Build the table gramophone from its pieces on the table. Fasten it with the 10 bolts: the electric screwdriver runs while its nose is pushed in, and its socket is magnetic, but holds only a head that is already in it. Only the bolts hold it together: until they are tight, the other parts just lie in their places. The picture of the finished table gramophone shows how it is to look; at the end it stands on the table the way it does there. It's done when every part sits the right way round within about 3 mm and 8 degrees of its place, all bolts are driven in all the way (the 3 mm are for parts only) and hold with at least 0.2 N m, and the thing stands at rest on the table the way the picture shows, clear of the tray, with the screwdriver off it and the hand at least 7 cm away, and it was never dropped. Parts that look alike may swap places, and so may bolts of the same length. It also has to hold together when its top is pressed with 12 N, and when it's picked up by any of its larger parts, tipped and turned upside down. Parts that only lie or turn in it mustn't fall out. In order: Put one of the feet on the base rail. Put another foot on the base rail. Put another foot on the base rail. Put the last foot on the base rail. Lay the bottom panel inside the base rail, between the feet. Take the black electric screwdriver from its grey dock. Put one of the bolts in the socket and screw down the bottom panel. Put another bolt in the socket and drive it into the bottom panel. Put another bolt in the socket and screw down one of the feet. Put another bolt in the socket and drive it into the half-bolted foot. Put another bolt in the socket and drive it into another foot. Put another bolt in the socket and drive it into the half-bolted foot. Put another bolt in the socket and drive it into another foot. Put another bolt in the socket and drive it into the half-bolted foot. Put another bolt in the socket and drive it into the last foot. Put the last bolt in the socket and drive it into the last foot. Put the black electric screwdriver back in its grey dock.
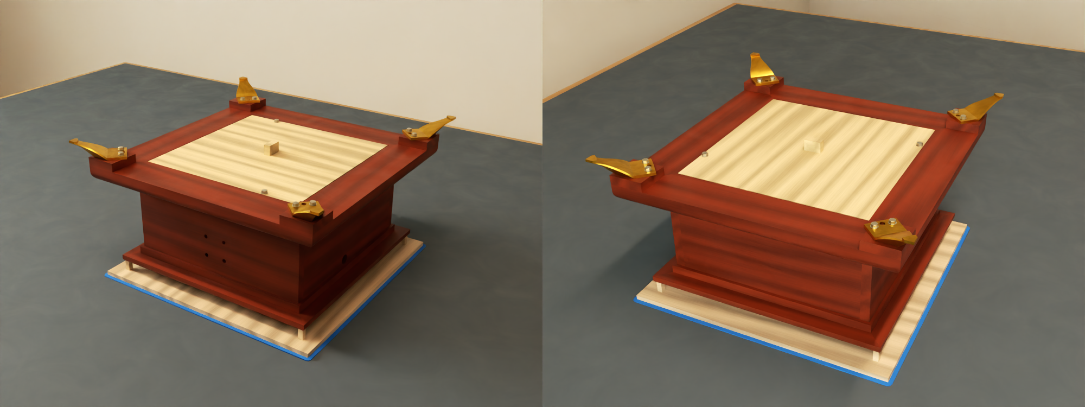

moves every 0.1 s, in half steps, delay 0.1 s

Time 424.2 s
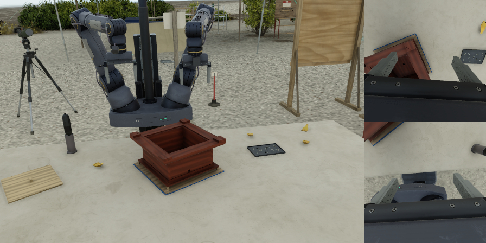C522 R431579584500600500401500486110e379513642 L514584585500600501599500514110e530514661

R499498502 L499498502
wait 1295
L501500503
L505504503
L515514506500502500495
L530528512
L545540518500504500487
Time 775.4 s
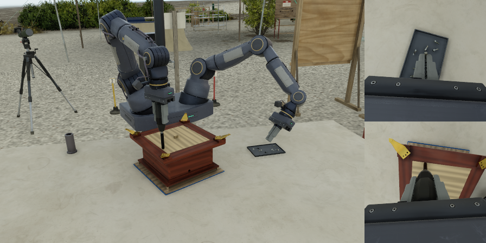C522 R478598507501600499428501569031e433516566 L595649565440576475461500592002e594551625

hold
hold
R499508502
hold
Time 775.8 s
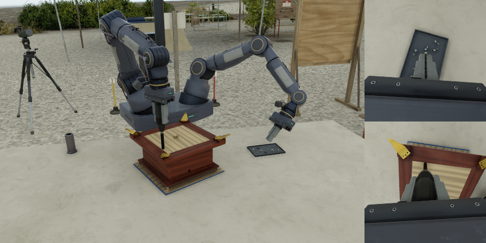C522 R478598507501600499428501569031e433516566 L595649565440576475461500592002e594551625

hold
R497506501
hold
R497508501
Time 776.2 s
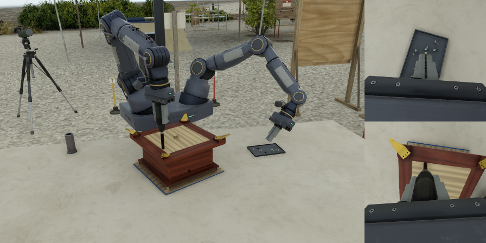C522 R478598507500600500428501569031e433516566 L595649565440576475462500592002e594551625

hold
hold
hold
R497508501
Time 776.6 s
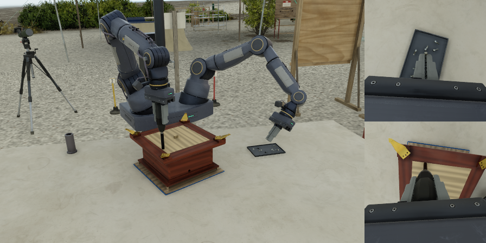C522 R478598507500600500428501569031e433516566 L595649565440576475462500592002e594551625

hold
hold
hold
hold
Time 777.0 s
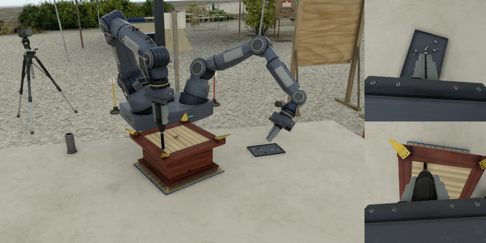C522 R478599506501600500428501569031e433516566 L595649565440576475462500592002e594551625

hold
hold
hold
R499508502
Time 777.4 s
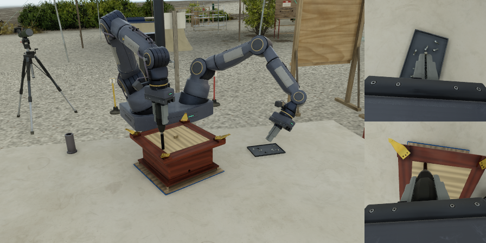C522 R478599506501600500428501569031e433516566 L595649565440576475462500592002e594551625

hold
hold
hold
hold
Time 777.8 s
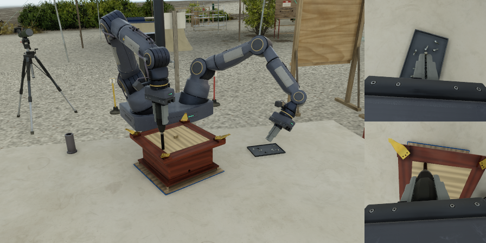C522 R479599507500600500428501569031e433516566 L595649565440576475462500592002e594551625

R497508501
hold
hold
hold
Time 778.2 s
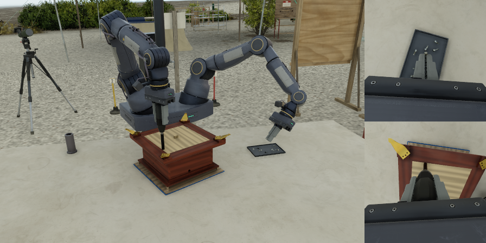C522 R479599507500600500428500569031e433516566 L595649565440576475462500592002e594551625

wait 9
R499508502
hold
hold
hold
hold
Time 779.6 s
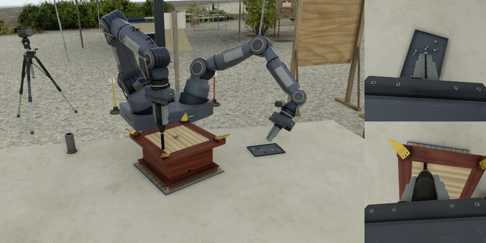C522 R479599507500600500428500569031e434516566 L595649565440576475462500592002e594551625

hold
hold
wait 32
R496504502
R496498502
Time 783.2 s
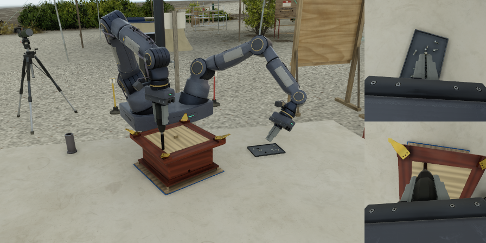C522 R479599507500600499428501569031e433516566 L595649565440576475462500592002e594551625

R498484503
R502472505
R514458512502500497500
R530452519502500492500
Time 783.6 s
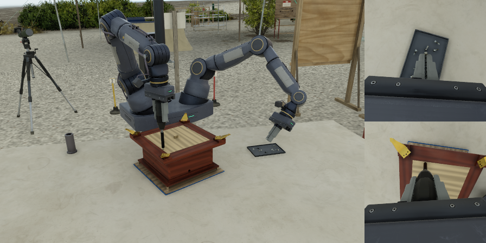C522 R480594508501600500428501569031e433515568 L595649565440576475462500592002e594551625

R549460528503500490500
R563466535505500487500
R569470541506500485500
R570470542506500485500
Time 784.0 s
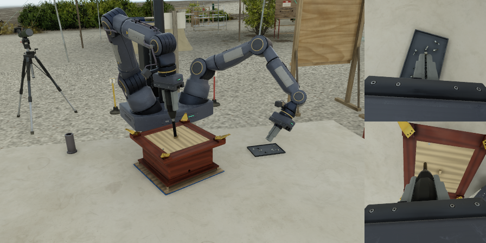C522 R492587514510599503428505570031e435514569 L595649565440576475462500592002e594551625

R573472541507500483500
R574480540507500483500
R575492538507500483500
R572506539506500485500
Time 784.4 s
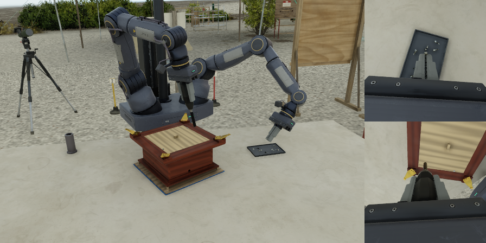C522 R508583523521597509429509570031e438514569 L595649565440576475462500592002e594551625

R572520539507500483500
R574532540505500482500e518514480
R572540539505500482500
R571544540507500483500
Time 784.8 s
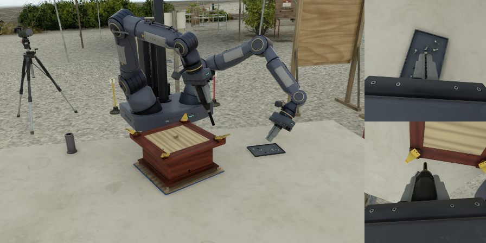C522 R524590531533594513431514570031e443516566 L595649565440576475462500592002e594551625

R571544540507500483500
R571542540504500484500
R572542543507500483500
R573542541507500483500
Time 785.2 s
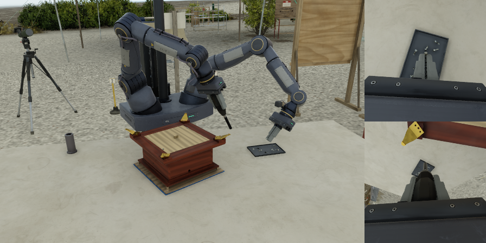C522 R540599539543589517432519571031e450520562 L595649565440576475462500592002e594551625

R573544541507500483500
R571544540507500483500
R571546538505500482500
R569548537504500484500
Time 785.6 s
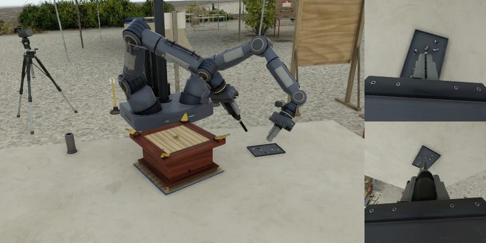C522 R556609547553582522435523572031e458527557 L595649565440576475462500592002e594551625

R565546535503500486500
R558542531505500487500
R543532522503500490500
R529524514501500494500
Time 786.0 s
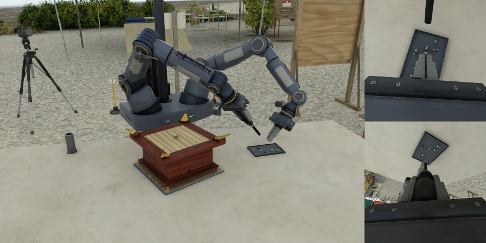C522 R569619554560577525437526573031e467536554 L596649565440576475462500592002e594551625

R516510509
R504502505e503514490
hold
R498498499501500498500
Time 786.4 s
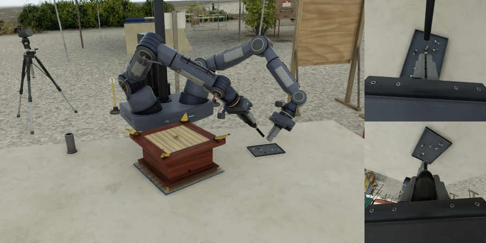C522 R571621555560576524437526573031e469538552 L595649565440576475462500592002e594551625

R497498501
hold
hold
R497496501
hold
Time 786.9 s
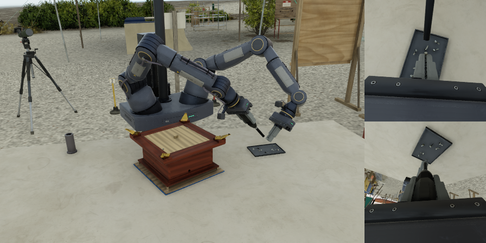C522 R572621555561576525437526573031e469538552 L595649565440576475462500592002e594551625

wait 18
R499498502
R501500503
R505502503
R509506505
R511508509
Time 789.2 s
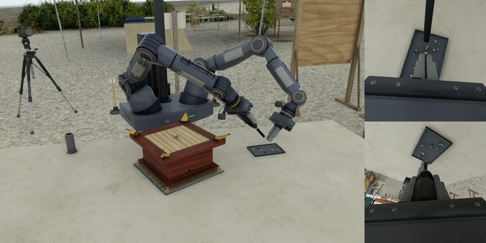C522 R573622555561575525437526573031e470539552 L595649565440576475462500592002e594551625

R511508509
R508506507
R502502504
R499498502
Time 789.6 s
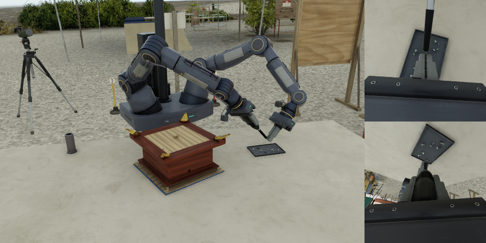C522 R575624557561576525437526573031e473541552 L596649565440576475462500592002e594551625

R499498502
R499500502
R499498502
R499498502
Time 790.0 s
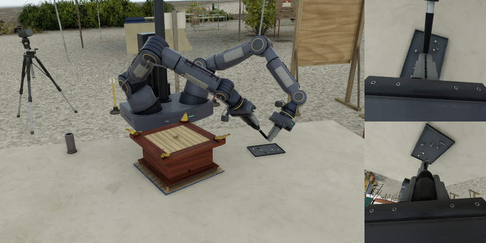C522 R576625557561575525437526573031e473541553 L595649565440576475462500592002e594551625

R499498502
R498500503
hold
R498500503504504500500 L497496501
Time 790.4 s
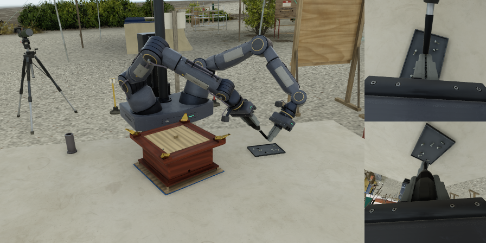C522 R576625557561575525437526573031e473541553 L596649565440576475462500592002e594551625

R500498500511516504500
R500498500525532509500
R497498501541552516500
R497500501554568522500
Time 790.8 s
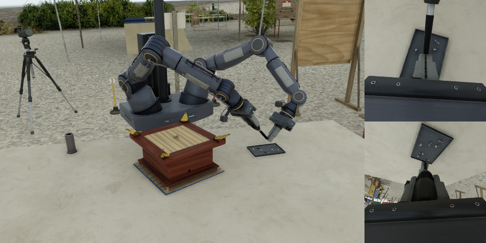C522 R576625557561575525449513585031e475540554 L596649565440576475461500592002e594551625

R496500502560576525500
R497498505557572525500
R500496504553570523500
R500496504546558519500
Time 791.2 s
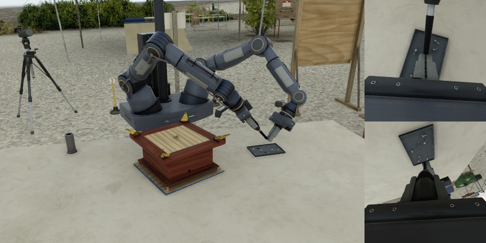C522 R576625558561575525501468595031e478536560 L595649565440576475462500592002e594551625

R499496502530538512500
R500498500510510503500
R500498500480474491500
R499500502458448481500
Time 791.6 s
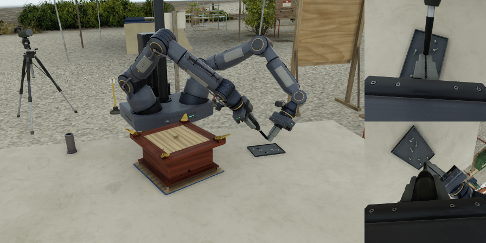C522 R577625558560576525521455587031e480536561 L596649565440576475462500592002e594551626

R497500501447434477500
R498498499443426475500
R500498500441426474500e485526469
R501498503445430476500
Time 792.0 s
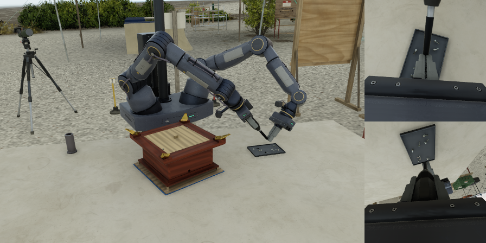C522 R576625557560576525470493595031e476539556 L596649565440576475461500592001e594551626

R501496503453440478500
R499496502466456483500
R499498502483478490500
hold
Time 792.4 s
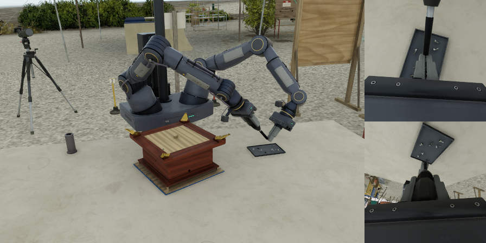C522 R577625557561576525438526574031e475541553 L596649565440576475461500592002e594551626

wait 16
L496498500500500500514
L496498500500500500508
hold
L495498502
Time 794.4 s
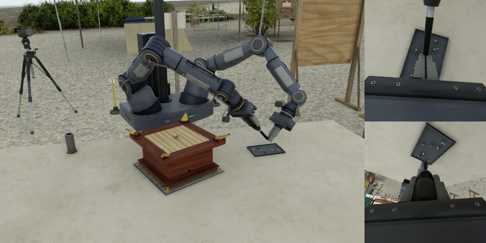C522 R577625557561576525437527573031e475541553 L596649565440576475461500592003e594551625

hold
R497496501500500500500 L499498502500500500497
hold
hold
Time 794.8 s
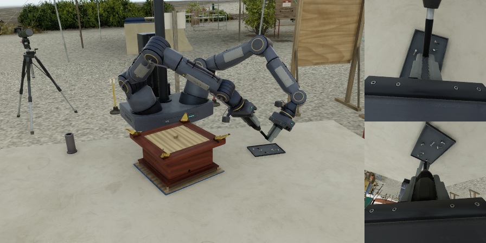C522 R577625558561575525437527573031e475541553 L595649565440576475461500592010e594551625

hold
R493494501
R488488498
R479476493499500502500
R467462486499500506500 L497498501500498500504
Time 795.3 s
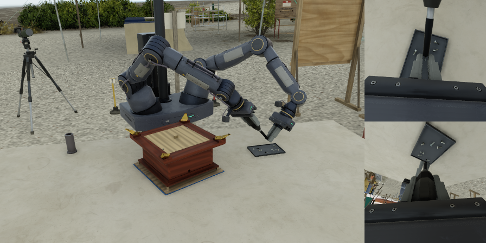C522 R576624557561575524437527573031e473539554 L596649565440576475461500592005e594551625

R457448474496500511500 L497498501503496499500
R449438464493500517500 L500500504508492498500
R445434460491500520500 L503502506517482494500
R441432458489500524500e481462526 L507502508527472492500
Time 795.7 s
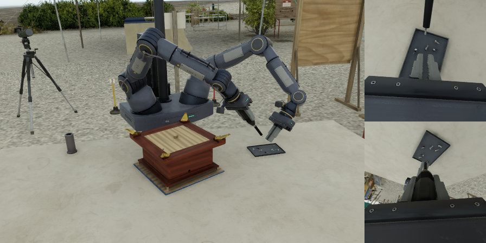C522 R567614551553582522435523572031e468530559 L596650566442578476457496590009e593549625

R442434460488500525500 L507502511534460489500
R442432460488500525500 L509506512537454487500
R443430459490500526500 L511504513537450487500
R444432457490500526500 L513504514536446486503
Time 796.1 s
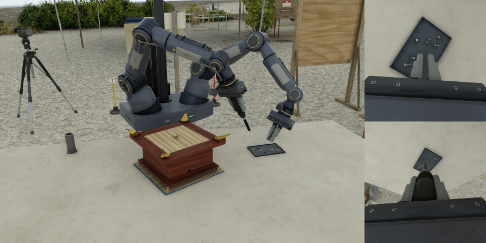C522 R555600542537592515431516571031e465523565 L598651568455587481432480571009e586543620

R444438457488500525500 L513506514535444483503
R444442461488500525500 L510506515531444481503
R443450459488500525500 L510504515530442480503
R443462459488500525500 L513504514526440478496
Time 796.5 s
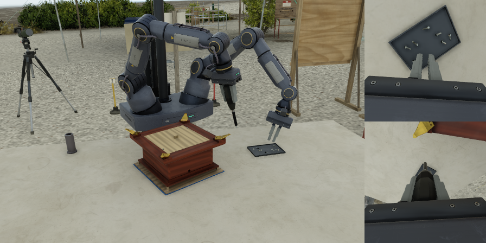C522 R543587534518598507429508570031e465521568 L601652571472595489408477531012e577538613

R446480462491500525500 L512506511523442479500
R453496469492500518500 L510506510519444479500
R466506479495500513500 L509508512516448479504
R477510487496500507500 L509510512513454482500
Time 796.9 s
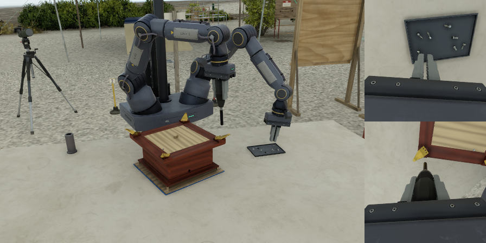C522 R533584526503600501428502569031e466521568 L604654573490599497401490487005e566537605

R490508494498500503500 L508512509508468486500
R497504498 L503510506505482491500
L500508504
L499504502501498498500
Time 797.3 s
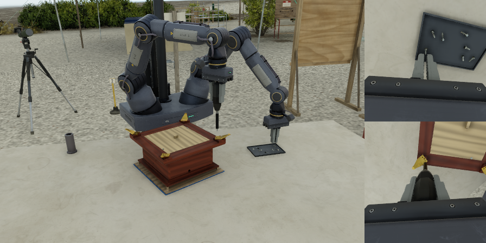C522 R532586525500600500428500569031e466521568 L605656575499600502406499467005e562538601

hold
hold
hold
hold
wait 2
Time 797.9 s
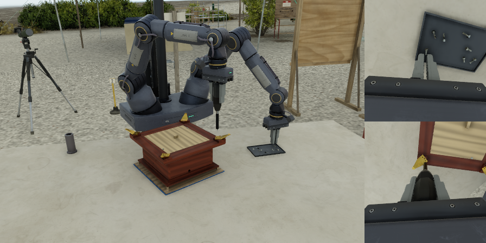C522 R532586525501600500428501569031e466521568 L605657575499600502406500466005e562539601

hold
hold
hold
hold
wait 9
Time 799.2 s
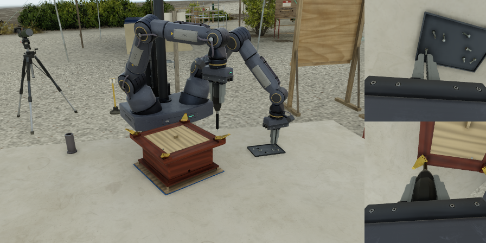C522 R532586525501600500428501569031e466521568 L605657575499600502406500466005e562539601

hold
hold
hold
hold
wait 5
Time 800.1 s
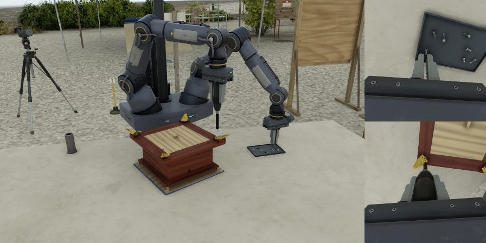C522 R532586525501600500428501569031e466521568 L605657575499600502406500466005e562539601

hold
hold
hold
hold
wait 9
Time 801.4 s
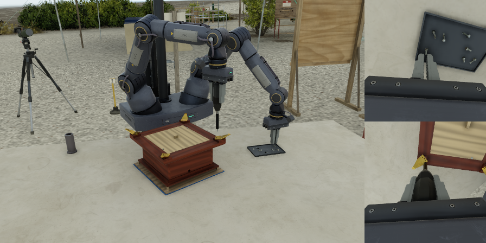C522 R532586525501600500428501569031e466521568 L605657575499600502406500466005e562539601

hold
R496500502 L499500502498502499500
R497504501 L497504501498504499500
R497510501 L497508501500504500500
R497518501 L497512501500506500500
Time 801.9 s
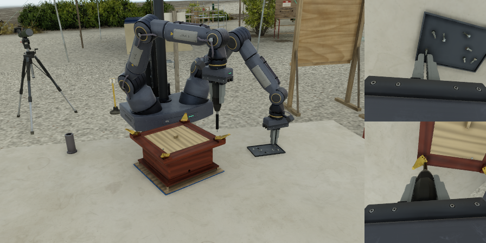C522 R532587525501600500428501569031e466521568 L605658575499600501405500468005e562539601

R496516502 L497510501
R499508502 L497508501
R499502502 L498506499
R497500501 L499504497
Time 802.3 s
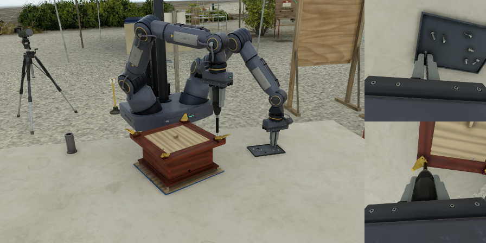C522 R532591525501600500428501569031e467522567 L605660575499600501405500470005e563541600

R496500502 L499502497
R496500502 L499500497500500500497
R499500502
R499500502
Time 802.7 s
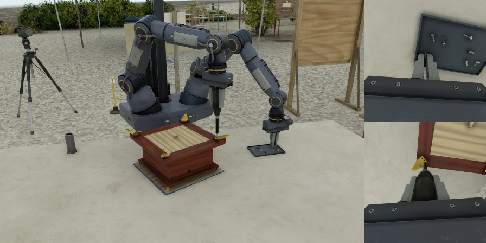C522 R531591525501600500428501569031e467522567 L605661574499600501405500470005e563541600

R499500502
R497500501
hold
R498498499
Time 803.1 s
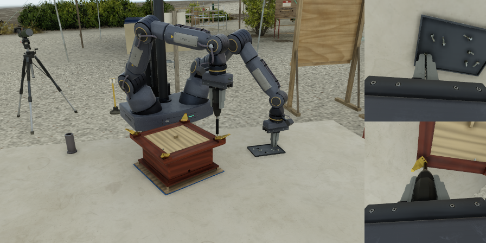C522 R531592525501600500428501569031e467522567 L605661574499600501405500470002e563541600

hold
R499496502
R500496504
R497498505
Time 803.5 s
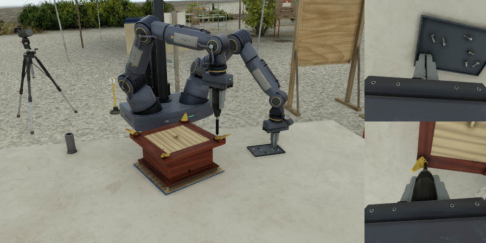C522 R532592524501600500428500569031e467522567 L605661574499600501405500470002e563541600

hold
R496496500
hold
R497500501
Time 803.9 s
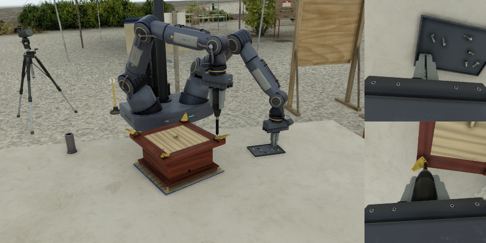C522 R531592525501600500428501569031e466522567 L605661574499600501405500470002e563541600

R499502502
hold
R499498502
hold
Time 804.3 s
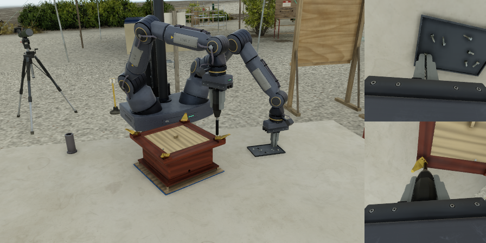C522 R531593525501600500428501569031e467522567 L605661574499600501405500470002e563541600

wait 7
R497498501 L498496503
R497502501 L497490501498506503500
R499506502 L497480498496516507500
R499508502 L493476496493530512500
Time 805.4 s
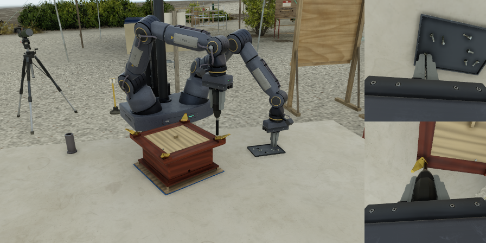C522 R531594524501600500428501569031e467522567 L605659574498600501404498473002e564540602

R499510502 L486478492489544519500
R497512501 L485480489483554522500
R499510502 L485484487477560524500
R497510501 L485484487473564524500
